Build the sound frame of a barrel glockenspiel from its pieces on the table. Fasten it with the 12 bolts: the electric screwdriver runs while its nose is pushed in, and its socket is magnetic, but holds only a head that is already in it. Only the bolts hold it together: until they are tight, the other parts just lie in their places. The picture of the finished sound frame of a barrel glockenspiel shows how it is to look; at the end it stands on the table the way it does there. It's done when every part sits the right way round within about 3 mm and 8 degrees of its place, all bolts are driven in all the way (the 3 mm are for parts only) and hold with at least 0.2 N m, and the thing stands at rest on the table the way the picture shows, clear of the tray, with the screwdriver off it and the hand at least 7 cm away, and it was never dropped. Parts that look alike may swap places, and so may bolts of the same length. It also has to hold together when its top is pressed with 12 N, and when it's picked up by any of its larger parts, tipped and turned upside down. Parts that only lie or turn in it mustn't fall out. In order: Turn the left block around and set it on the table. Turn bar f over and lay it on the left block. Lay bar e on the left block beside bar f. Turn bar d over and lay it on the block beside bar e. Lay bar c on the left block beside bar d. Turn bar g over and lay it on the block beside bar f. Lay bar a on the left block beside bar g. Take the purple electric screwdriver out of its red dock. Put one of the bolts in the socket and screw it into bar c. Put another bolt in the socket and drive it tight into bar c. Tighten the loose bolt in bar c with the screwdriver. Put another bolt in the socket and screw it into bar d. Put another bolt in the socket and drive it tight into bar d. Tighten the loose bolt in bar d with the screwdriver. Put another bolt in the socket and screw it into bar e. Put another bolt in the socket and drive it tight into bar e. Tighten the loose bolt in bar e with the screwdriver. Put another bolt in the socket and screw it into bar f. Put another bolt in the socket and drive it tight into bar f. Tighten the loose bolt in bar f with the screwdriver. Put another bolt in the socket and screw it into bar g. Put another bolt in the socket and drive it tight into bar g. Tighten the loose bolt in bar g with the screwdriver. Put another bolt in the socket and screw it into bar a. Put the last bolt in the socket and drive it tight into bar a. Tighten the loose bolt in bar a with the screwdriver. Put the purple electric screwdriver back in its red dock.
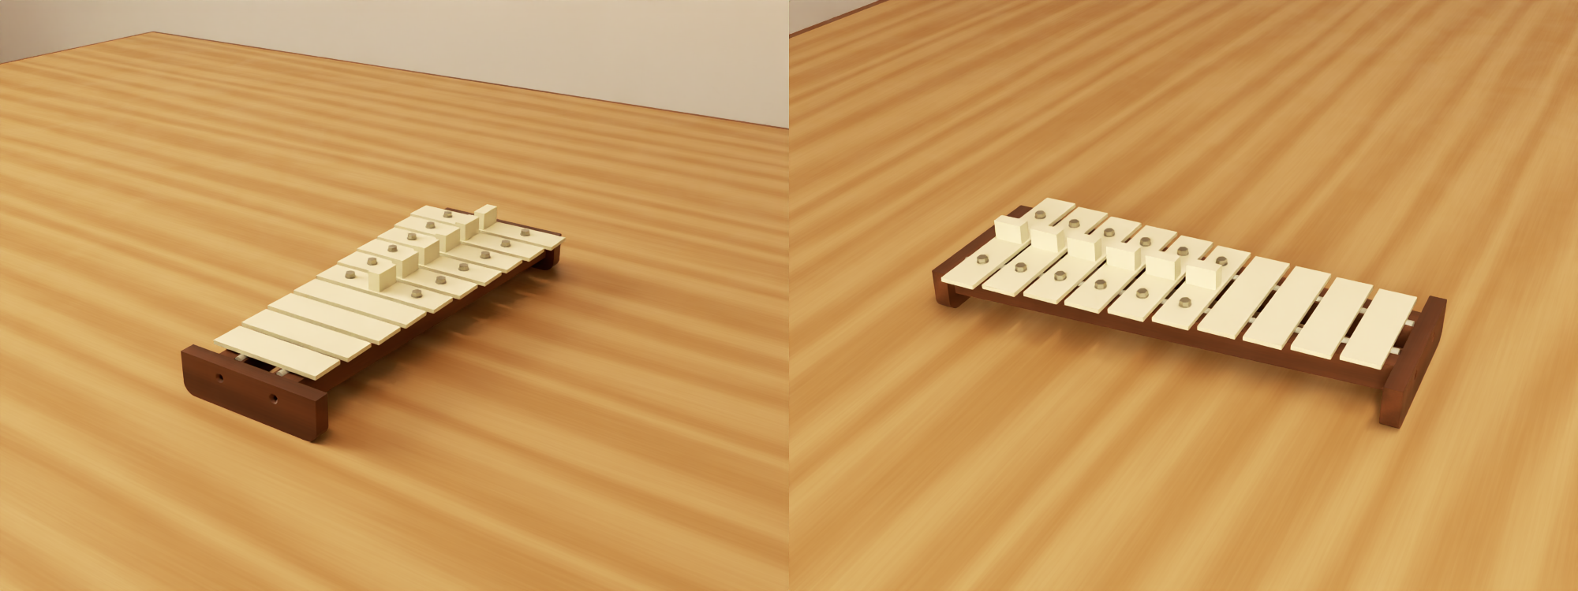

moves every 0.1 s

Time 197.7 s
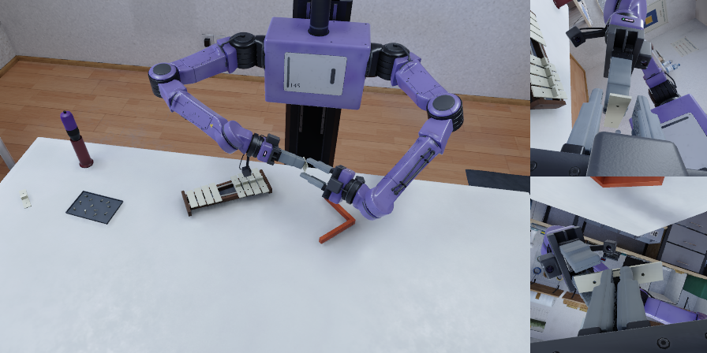C545 R526716477593534485498547588007e419691548 L527714471417492556538419545034e626687497

L504500498
L509500495
L516501490
L521502488498500497500
R499500500500500501500 L523505488493500490500
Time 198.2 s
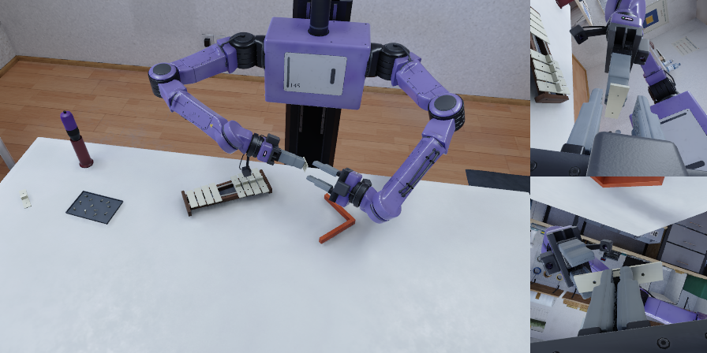C545 R526716477593534485498547588007e419691548 L532715468417494555537419546034e627688497

R492504502501500505500 L523507491486500480500
R479511504502500514500 L523508495479500471500
R462520508504500524500 L524510497474500463500
R446527509506500534500 L526510498472500459500e508442516
R433532511507500542500 L528510497471500458500
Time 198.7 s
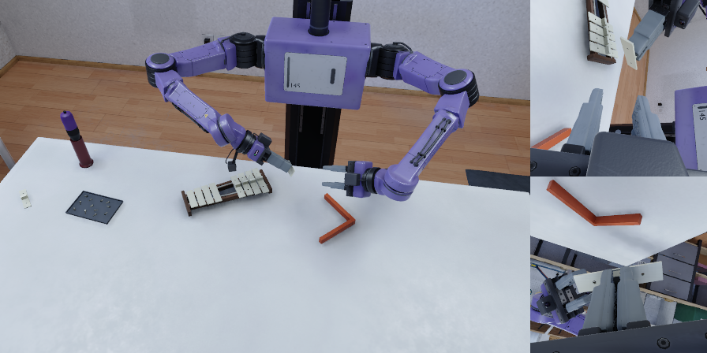C545 R514723479580559487485540590007e417684551 L542718466427547549501429570034e631671501

R427534512508500546500 L529509495470500457500
R424533513508500548500 L530507494470500457500
R423532513509500548500 L531505493470500457500
R425530513508500546500 L531503493471500458500
R432528511508500542500 L531502493472500460500
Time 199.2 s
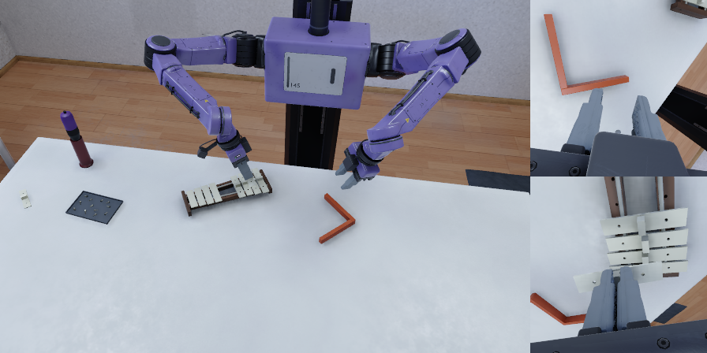C545 R483737484528596496467514593007e418671553 L555721463471594518470473591034e626646510

R446525508506500533500 L527500494477500466500
R465524504504500522500 L519499496484500476500e475473517
R482522502502500512500 L512500498491501485500
R494518500
R499512500
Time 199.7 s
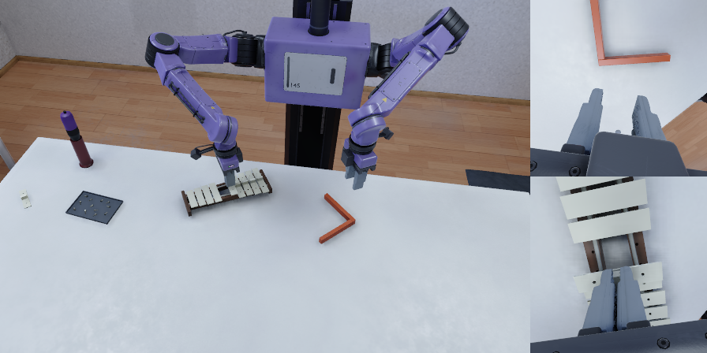C545 R471746485503600500465501594007e421667550 L561721462498600500466500594034e617635517

R500507500 L500500501499500499500
hold
hold
R500500500 L500500500
hold
R500500500
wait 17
R500500500
R499501500
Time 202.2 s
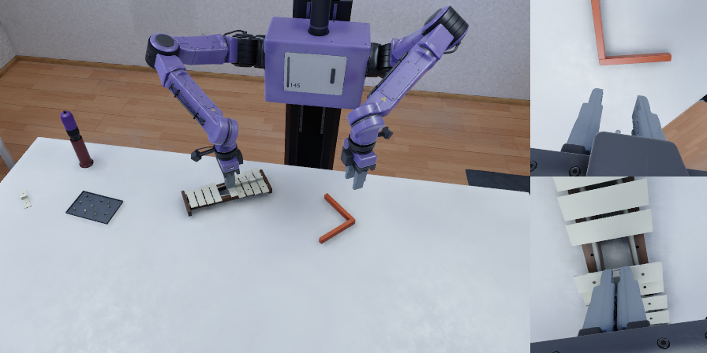C545 R471748485503600500465501594007e421668549 L561721462499600499466500594034e616635517

R499502500499501501500
R499504501
R500505501
R500506500
R500505500
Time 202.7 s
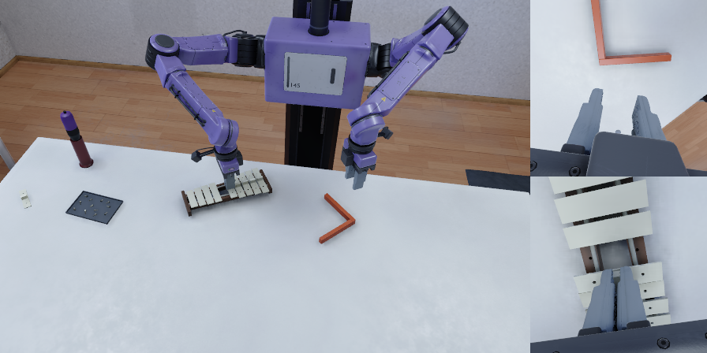C545 R471749486502600499466501594007e421668549 L561721462499600499466500594034e616635517

R500504500
hold
R500501500
hold
hold
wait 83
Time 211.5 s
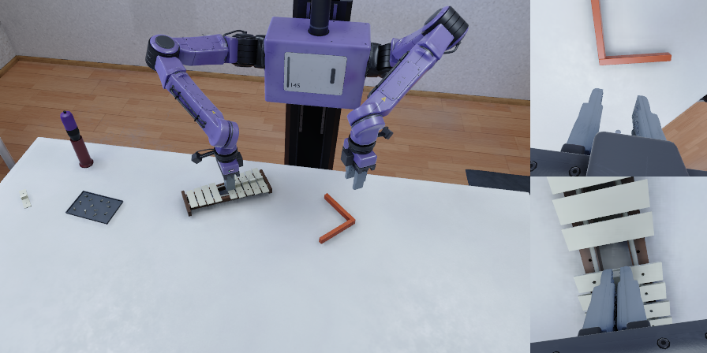C545 R471750485502600499466501594007e421668549 L561721462499600499466500594034e616635517

R500501500500500500515 L500499499500499500500
R500501500500500500509 L499498498499495501500
L499494494497488502500
L497487489494476504500
R501498500 L496481484492465506500
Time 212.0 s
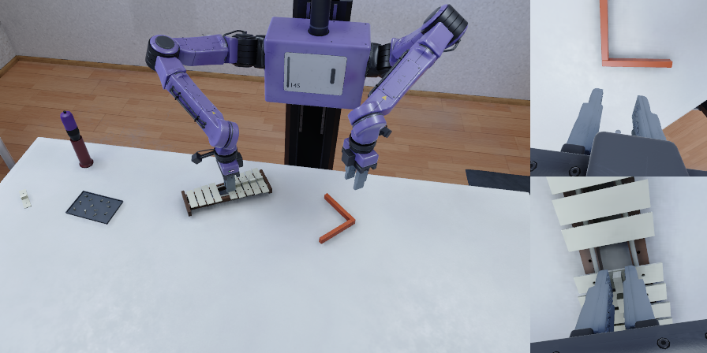C545 R471751485502600499466501594016e421669549 L561719460497600496455502589034e616633519

R500496500 L495477481491457509500
R500490500 L495477481491456510500e491485518
R500481500 L496479483493461510500
R500470500 L497484487495470509500
R500458500 L499490492497482506500
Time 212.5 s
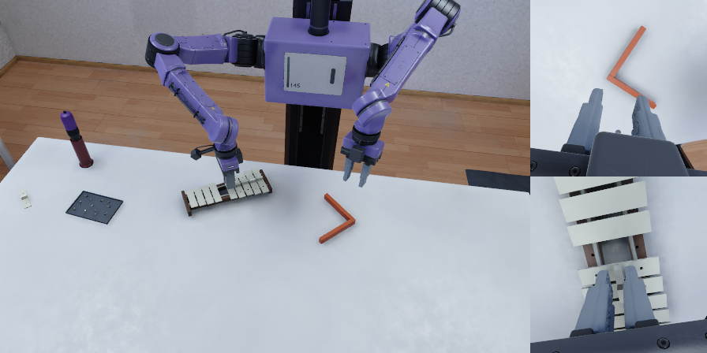C545 R471745485502600499466501594016e421667550 L559710453491598482414501551034e612627525

R500452500501500501500
R500451500
R500458500 L500500500
R500472500501500501500
R500486501
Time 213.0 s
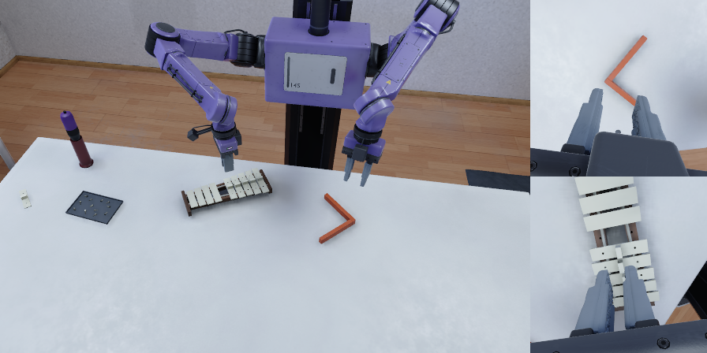C545 R471727485501600500466501594016e422660553 L559709452490597480410500544034e611627526

hold
hold
hold
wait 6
R499500501 L499500500 B500500496
R497500502500501500500 L495500500 B500500490
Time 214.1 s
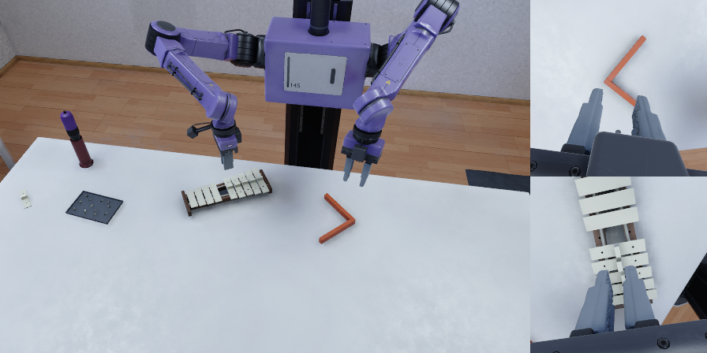C545 R470726486500600500467500594016e422659554 L558709452489597480411500545034e611627526

R492499506500502500500 L489500499500502500500 B499500482
R488500509500503500500 L484500499500503500500 B499500475
R486500511499504500500 L481499500499504500500 B498500468
R485500512500504500500 L480499500499504500500 B498500461
R486500513500504500500 L480500501500504500500 B498500455
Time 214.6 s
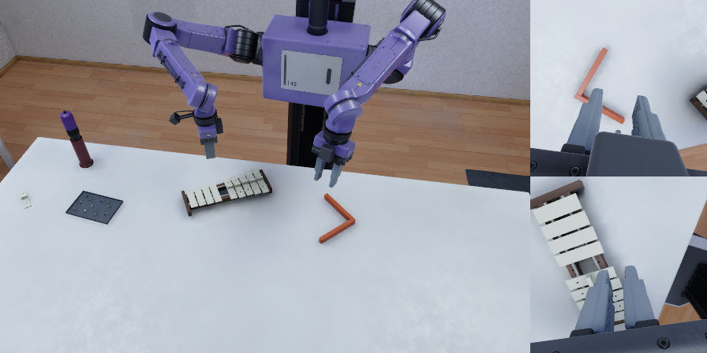C545 R454726500500600500482500598016e417661571 L536709453487597481419500558034e601628519

R487499513500504500500 L480500502500504500500 B498500449
R488500512500504500500 L481500502500504500500 B498500444
R490500512500503500500 L482499503 B498500438
R491500513500503500500 L484499504500503500500 B497500433
R492500513500503500500 L485500505500503500500 B497500429
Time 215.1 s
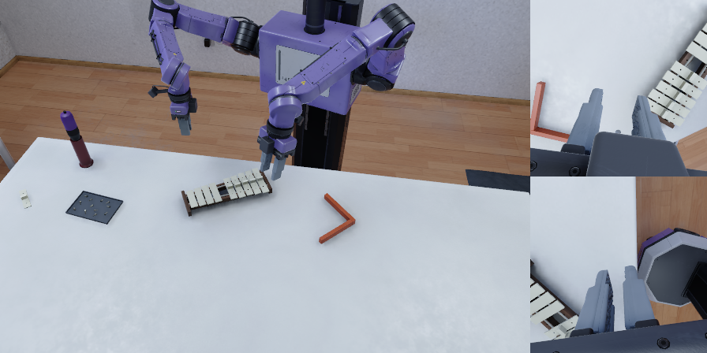C545 R433726529501600500509500600016e414663607 L498709461482597486437500578034e579629509

R494499512500503500500 L487500505500503500500 B497500425
R495499511500503500500 L488500506500503500500 B497500422
R496500510 L489500505 B496500419
R497500510501502500500e499508509 L491499506500502501500 B496500416
R498499509500502500500 L493499506500502501500 B496500414
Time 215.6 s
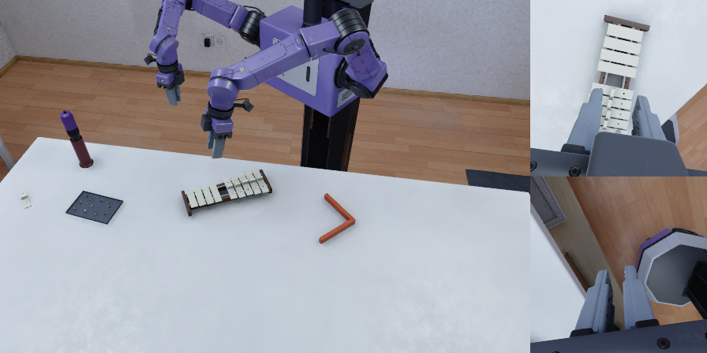C545 R419726570501600500540500591016e425665650 L459709485479597493466500594034e551630505

R499500507500502500500 L494499505 B496500412
R499500505 L496500504500502500500 B496500412
R500500504 L497500503 B496500412
B496500413
B496500413
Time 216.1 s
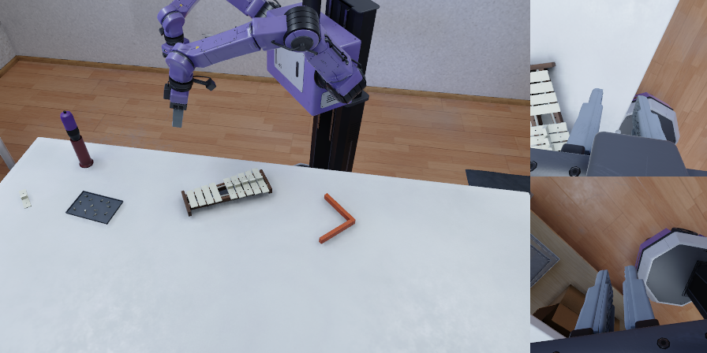C545 R419726615500600499568500573016e450667689 L429709521477597500499500600034e522630510

R500500499 L501500499 B497500415
R500500497 L502500497500499500500 B497500417
R499500495 L503500495 B496500421
R499499493501499500500 L503500493500498500500 B496500424
R498499492500498500500 L504499492 B497500428
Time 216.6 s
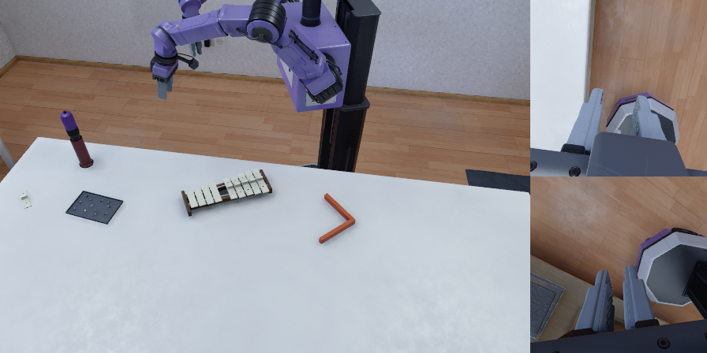C545 R431726651500600500586500551016e482667713 L414709558478597506527500596034e500630522

R497499491500498500500 L503499490500498501500 B497500432
R495500490500498500500 L503500488500498500500 B497500437
R495500489500497500500 L503500487500497500500 B497500442
R494500488500497500500 L503499486500497500500 B498500448
R493500487500497500500 L503500484500497500500 B498500455
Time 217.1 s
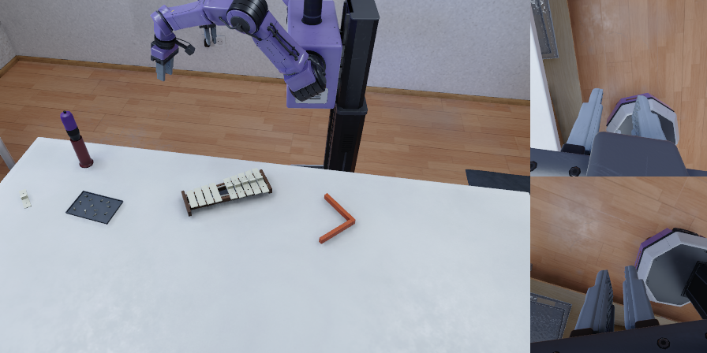C545 R443726671500600499594500535016e507665723 L411709583479597510543500590034e488629532

R491499487500497500500 L502500482500497500500 B498500461
R490499486500496500500 L502500481500496500500 B498500467
R491499486500496500500 L502499481500496500500 B499500474
R490500485500496500500 L502500481500496500500e505498488 B499500481
R489500485500496501500 L500500480500496500500 B500500489
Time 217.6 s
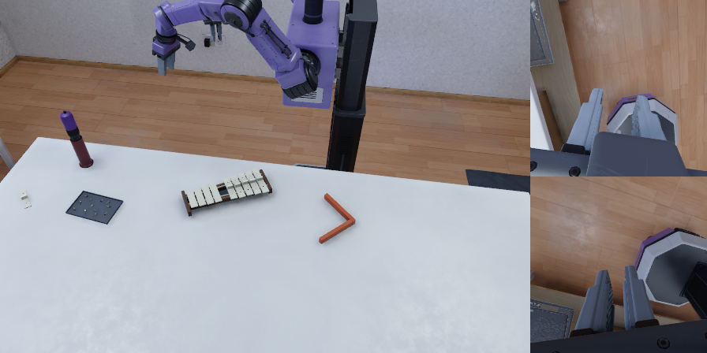C545 R447726676500600500595500530016e516662724 L411709590480597511548500588034e484627536

R488500484500496501500 L501501479500496500500 B500500495
R489500485500496500500 L501500479500496500500 B504500500
R491500487500497500500 L502500483500497500500 B511500501
R493500491500497500500 L500500488500498500500 B519500501
B527500501
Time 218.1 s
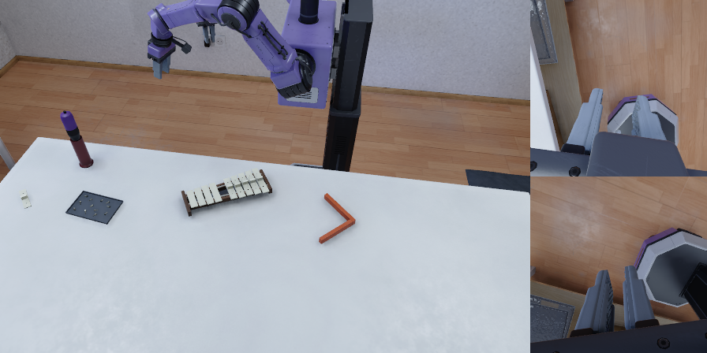C545 R439726672500600500594500534016e508660722 L406709584479597511544500590034e481626533

R496501498 L498502497499499499500 B535500502
L499501498 B542500502
R498501499 B548500502
B555500501
B560500501
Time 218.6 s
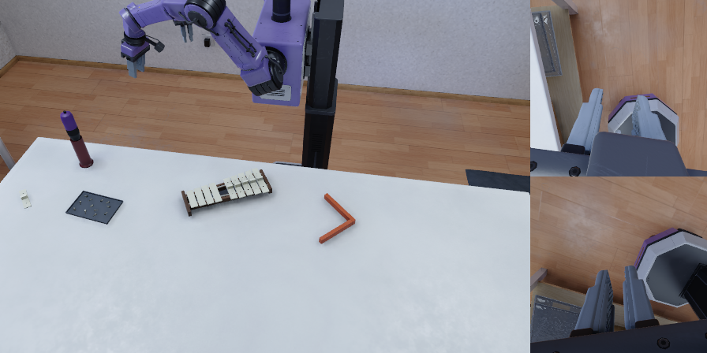C545 R414726675500600500594500535016e484660725 L382709587479597510543500590034e459626536

R499501501 L498501502 B564500500
B568500500
B571500500
L500500500 B573500500
R500500500 B574500500
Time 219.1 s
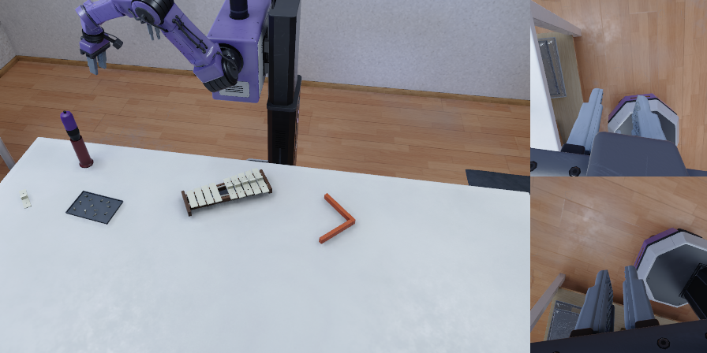C545 R378726681500600500594500535016e449660730 L345709593480597510543500590034e423626542

B574500500
B573500500
B572500500
B569500500
B565500500
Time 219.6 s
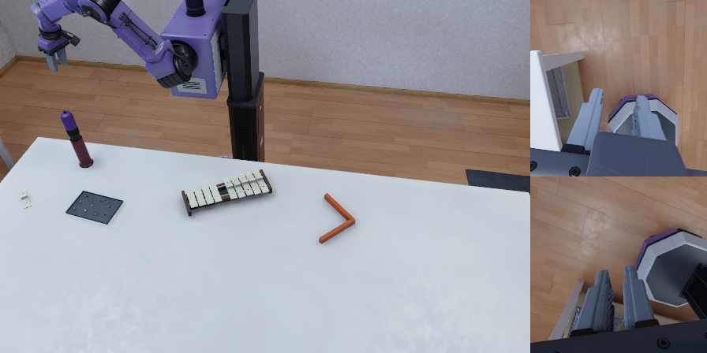C545 R340726687500600500594500535016e411660736 L308709599480597510543500590034e386626548

B561500499
B556500499
B550500500
B543500500
B536500500
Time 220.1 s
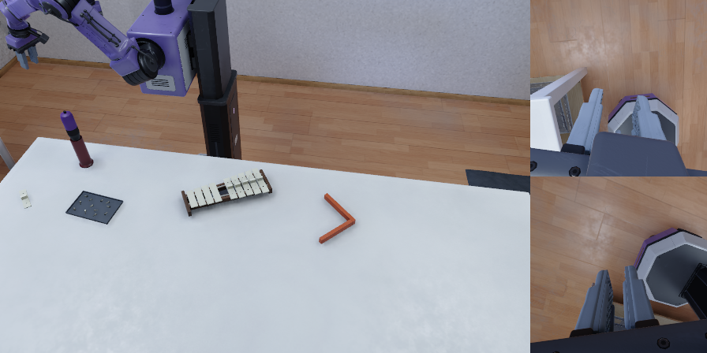C545 R314726692500600500594500535016e384660741 L281710603480597510543500590034e358626552

B529500500
B521500500
B513500500
B505500501
R501499498 L502499498 B501500505
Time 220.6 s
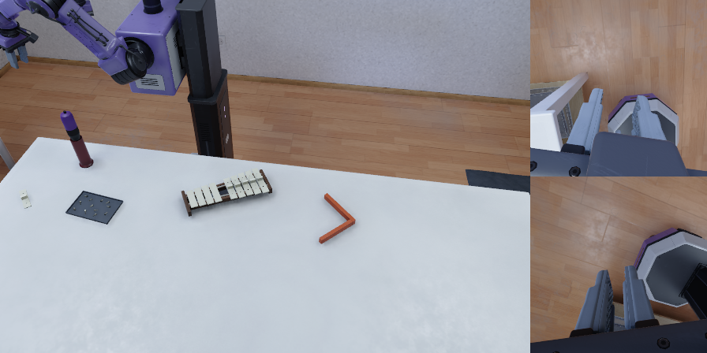C545 R306726693500600500594500535016e374660742 L274709604480597509543500590034e348626554

R498499495500499500500 L502499494500499501500 B500500513
R494500489500498500500 L502500486500497500500 B500500523
R489500484500496500500 L502501479501496500500 B501500534
R488500479500495500500 L503500474501495500500 B502500543
R488499477500494500500 L506500473500494500500 B502500551
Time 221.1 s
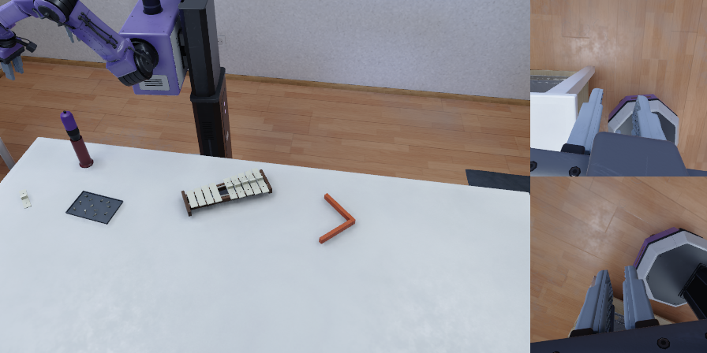C545 R296726674500600500587500550016e358659735 L278709582478597507528500596034e357625545

R490500477500494500500 L507499474500494500500 B502500559
R492500479500495500500 L509500476500495500500 B503500566
R493500480500496501500 L509499479500496500500 B504500572
R495499481500496501500 L509501481500496500500 B504500576
R497499484500496501500 L508500484500496500500e509500492 B503500580
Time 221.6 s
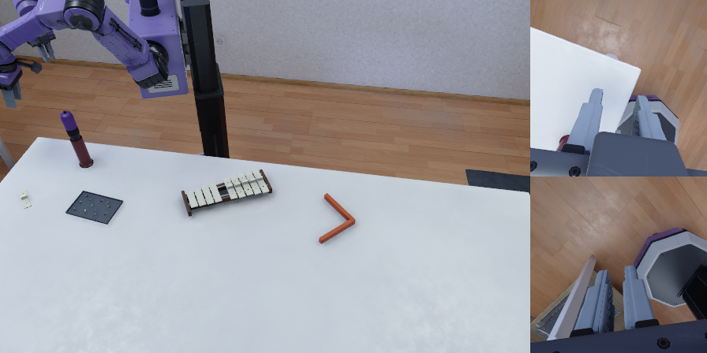C545 R282726634500600500567500575016e326658710 L295709540477597499496500600034e381624530

R499500487500497500500 L508500488 B503500583
R500500490500498500500 L508499491500498500500 B504500584
R500500492 L506499494 B504500584
R500500495500499500500 B504500584
B504500582
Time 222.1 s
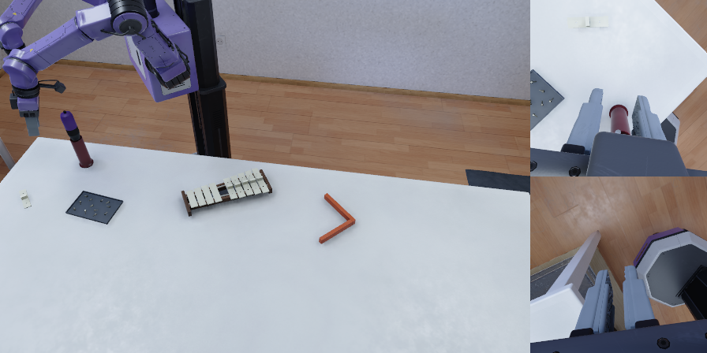C545 R283726590500600500538500592016e301658675 L326709506478597492464500593034e411624523

R501499502 L499499502 B504500578
R499499506499501500500 L496500504 B503500573
R497500509499502500500 L492500506500501500500 B503500568
R496500512500503500500 L489500507500502500500 B503500561
R494500514500503500500 L486499508500503500500 B503500554
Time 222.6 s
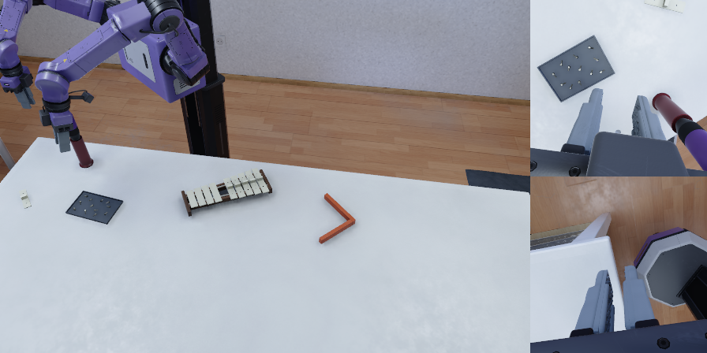C545 R292726561500600500516500599016e288658646 L353709489481597487443500582034e433624525

R493500516500504500500 L483499508500504500500 B502500546
R491500518500504500500 L480500509500505500500 B501500537
R490500521500505500500 L478500510500505500500 B501500527
R489499522500505500500 L476499511499505500500 B501500517
R488500523500506500500 L474500511499506500500
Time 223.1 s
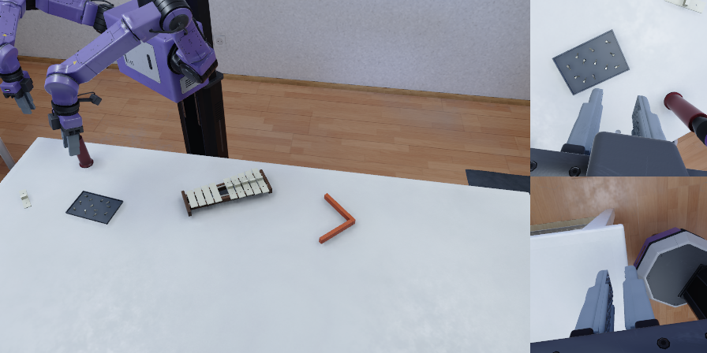C545 R294726556500600500512500599016e284659638 L358709486482597486440500580034e438625528

R488500523500506500500 L474500511500506500500
R490500520500505500500 L478500510500505500500
R494500514 L485499507
R497500508501502500500 L491500504500502500500
hold
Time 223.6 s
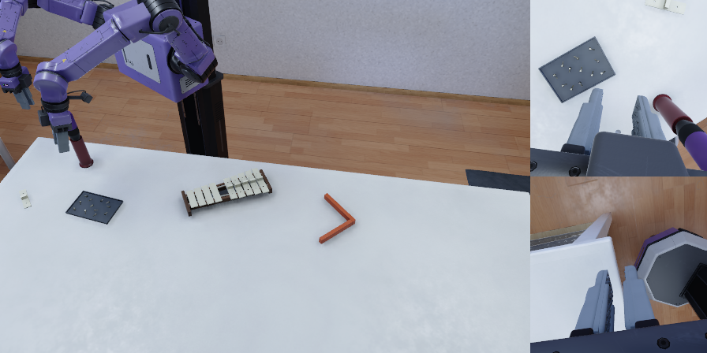C545 R291726562500600500518500598016e283660646 L350709489481597487445500583034e432626527

hold
R500500500500500500500
hold
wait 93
L496503500
L491507499499500501484
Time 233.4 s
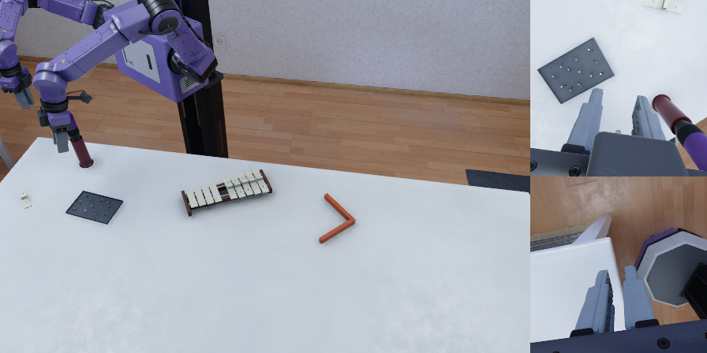C545 R291726562500600500518500598016e283660646 L349710489481597487445500583034e431626527

L477518497498500503500
L463529495497501505500
L451538495496501507500
L446542495495501507500
L444544495495501508500
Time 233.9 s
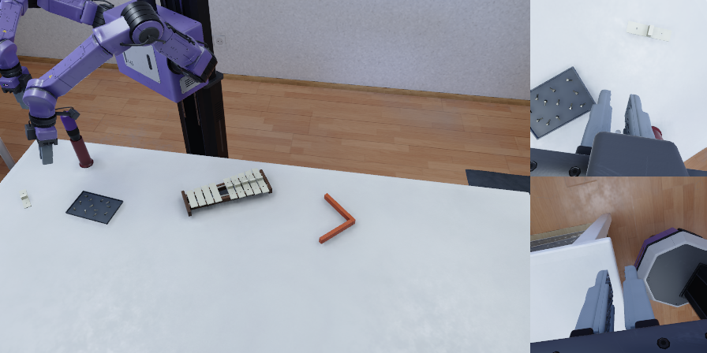C545 R291726562500600500518500598016e283660646 L333723487474595483445500584018e418633525

L443543495495501508500
L445543495495501509500
L447541495495501508500
L457538495496501507500
L469534495497500505500
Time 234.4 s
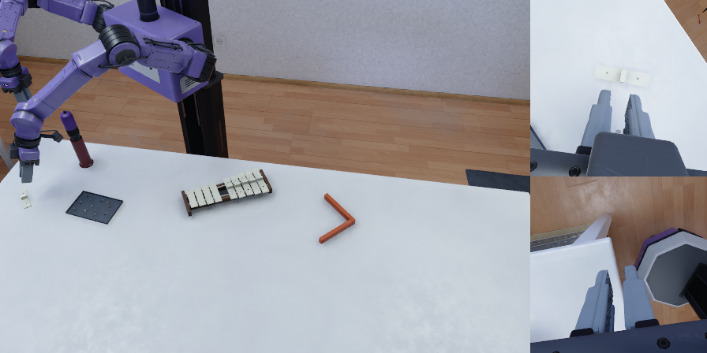C545 R291726562500600500518500598016e283660646 L312740485465591478446500584018e400648524

L481530495
L488526496
L493520497499500501500
L496513498
L498506499
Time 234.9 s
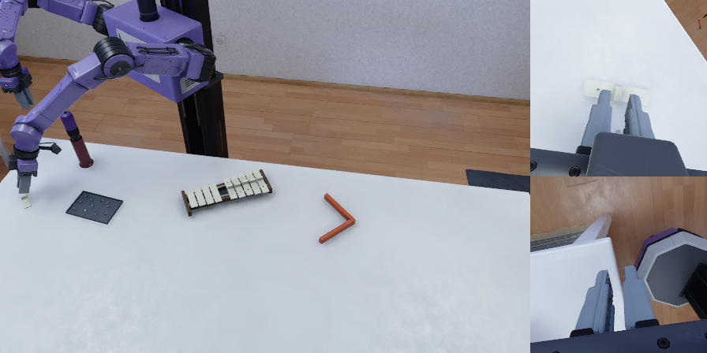C545 R291726562500600500518500598016e283660646 L307749484464590477446500584018e394656523

hold
hold
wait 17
L500501499
L499502499
L498506498
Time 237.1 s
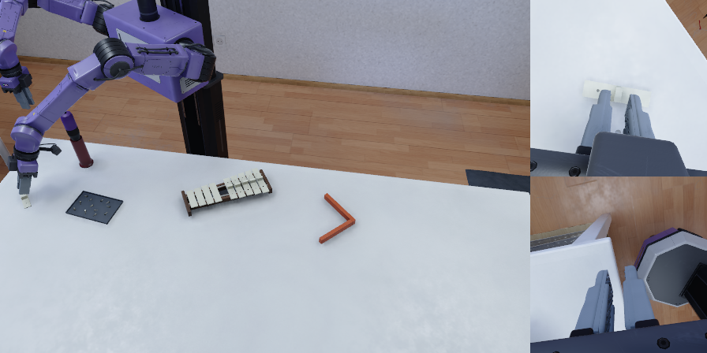C545 R291726562500600500518500598016e283660646 L307750483463590477446500584018e393657523

L496510497
L495514496
L494515496
L495512497
L497508498
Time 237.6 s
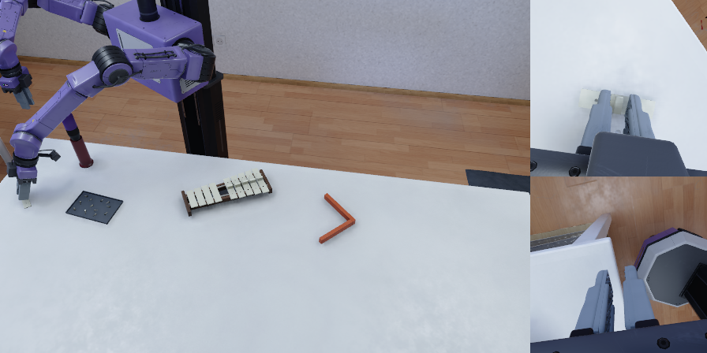C545 R291726562500600500518500598016e283660646 L305755482464590477446500584018e391663522

hold
hold
hold
L500500500500501500496
hold
L500500500500500500496
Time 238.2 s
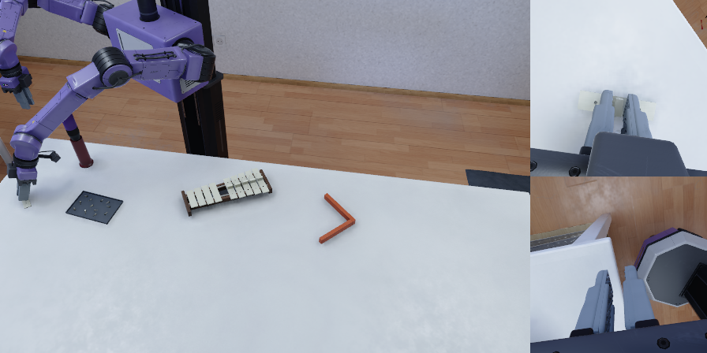C545 R291726562500600500518500598016e283660646 L305756482463590477447500585014e391664522

hold
L500499500500500500497
hold
L500500500500500500497
hold
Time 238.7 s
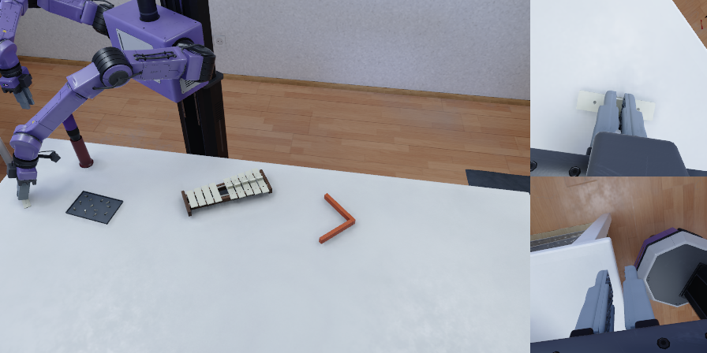C545 R291726562500600500518500598016e283660646 L305756482463590477447500585007e391664522

hold
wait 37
L501499500
L501495500
L501490500
L501480500
